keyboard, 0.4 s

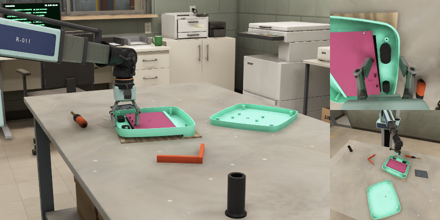R -142 432 1612, 0 100 0, -97 0 -23, 69. Base. Camera 473, 0 23 97, 100 1 0

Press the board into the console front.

> x40
